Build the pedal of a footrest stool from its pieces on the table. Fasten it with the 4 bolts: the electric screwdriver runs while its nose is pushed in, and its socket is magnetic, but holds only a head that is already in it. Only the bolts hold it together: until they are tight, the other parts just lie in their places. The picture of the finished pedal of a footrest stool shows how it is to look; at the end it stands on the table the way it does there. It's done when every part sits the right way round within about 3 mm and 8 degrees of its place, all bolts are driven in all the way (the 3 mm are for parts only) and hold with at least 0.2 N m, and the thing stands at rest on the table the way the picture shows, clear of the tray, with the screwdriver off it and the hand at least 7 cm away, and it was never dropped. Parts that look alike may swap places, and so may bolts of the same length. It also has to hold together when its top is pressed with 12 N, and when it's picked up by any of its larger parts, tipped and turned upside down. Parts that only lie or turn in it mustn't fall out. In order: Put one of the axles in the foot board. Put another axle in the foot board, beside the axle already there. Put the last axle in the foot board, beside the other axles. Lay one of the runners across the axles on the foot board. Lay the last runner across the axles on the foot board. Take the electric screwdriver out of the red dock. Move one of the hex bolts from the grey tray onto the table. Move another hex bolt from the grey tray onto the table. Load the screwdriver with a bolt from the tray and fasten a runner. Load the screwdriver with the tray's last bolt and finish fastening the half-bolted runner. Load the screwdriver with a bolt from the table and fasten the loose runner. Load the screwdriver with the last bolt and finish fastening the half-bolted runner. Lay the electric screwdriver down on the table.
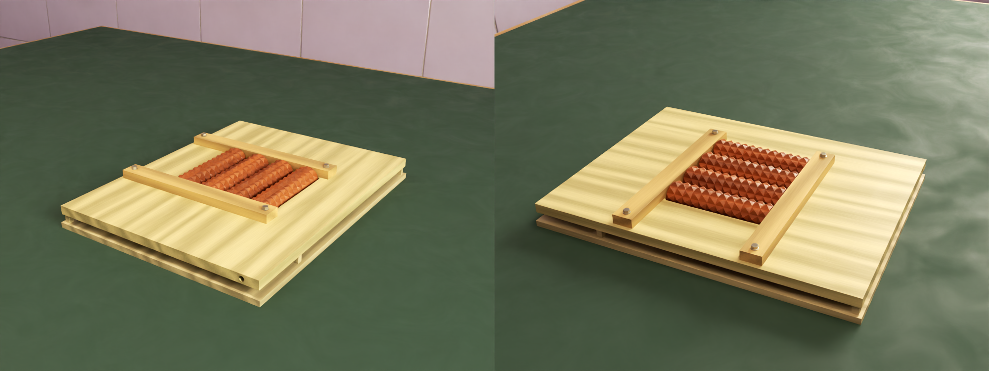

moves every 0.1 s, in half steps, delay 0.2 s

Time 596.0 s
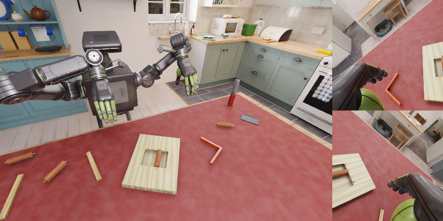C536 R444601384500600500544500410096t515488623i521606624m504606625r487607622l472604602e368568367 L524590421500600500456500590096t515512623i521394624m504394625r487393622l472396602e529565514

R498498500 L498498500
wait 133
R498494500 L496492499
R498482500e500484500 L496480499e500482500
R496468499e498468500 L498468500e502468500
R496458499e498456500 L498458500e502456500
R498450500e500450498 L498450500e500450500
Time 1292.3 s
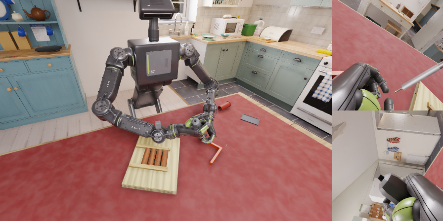C536 R545597377567445551565510425000t516549620i517560622m506543578r490538574l478535571e429610400 L548650390425536444436485575003t517466607i518440608m506456574r490460566l479461559e587630510

hold
hold
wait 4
R498498502500500500500
hold
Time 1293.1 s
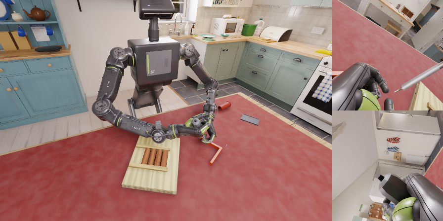C536 R545597377567445551565510425000t516549620i517560622m506543578r490538574l478535571e429610400 L548650390425536444436485575003t517466607i518440608m506456574r490460566l479461559e587630510

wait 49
R497496504 L498498502
R477496512495500503500 L488496500497504493500
R453498521488500508500 L478494498494510487500
R429502529484500511500 L466494495494514480500
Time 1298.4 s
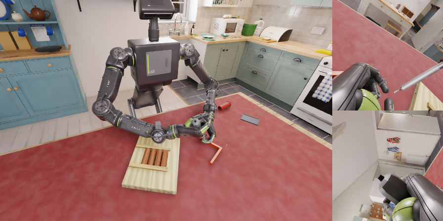C536 R545598377566445551566510425000t516549620i517560622m506543578r490538574l478535571e429610400 L548650390425536444436485575003t517466607i518440608m506456574r490460566l479461559e587630510

R414506532483500513500 L458496494493516474500
R407506535481498513500 L454494493491518472500
R407504537479498512500 L454492493491518474500
R407504537479498514500 L454492493491518474500
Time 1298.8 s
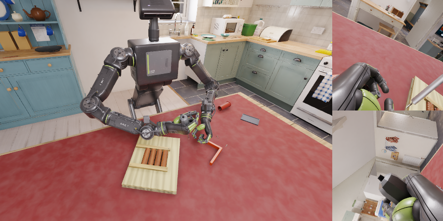C536 R531599383571455555564508424000t516549620i517560622m506543578r490538574l478535571e413607402 L542650389426545450442497582003t517466607i518440608m506456574r490460566l479461559e587629506

R407506537479498514500 L454494493491520472500
R407506537477498512500 L454494493491520472500
R409506537479498512500 L454494493491518472500
R409502535479498514500 L454494493491518474500
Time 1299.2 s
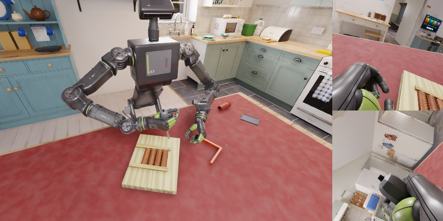C536 R511601390574471561564503423000t516549620i517560622m506543578r490538574l478535571e393598407 L532649387430557457456514589003t517466607i518440608m506456574r490460566l479461559e587628500

R408502533479498514500 L456492493491520474500
R416508530481498513500 L458494496491520472500
R431518529484498511500 L456494495491518472500e498482459
R453524523488498508500 L456496495491518474500
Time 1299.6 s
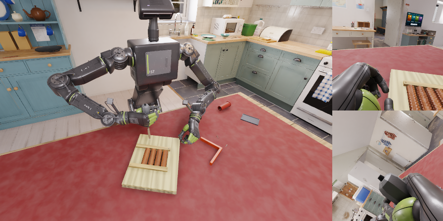C536 R490604397576488564564497423000t516549620i517560622m506543578r490538574l478535571e376586418 L522649386437568462474527593003t517466607i518440608m506456574r490460566l479461559e586626492

R471528515493498505500 L454496493491518474500
R486524507 L454496495491520472500
R497516504 L454494497491520472500
R502506502 L454494497491518472500
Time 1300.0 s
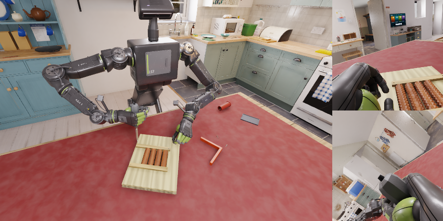C536 R479608402576497565565495424000t516549620i517560622m506543578r490538574l478535571e370580424 L513649384446577465491536593003t517466607i518440608m506456574r490460566l479461559e584623483

L454494495491518474500
Rt501509497i500494498 L458494496493518476500
L464494499494514478500
Ri500494499 L473496501495510485500
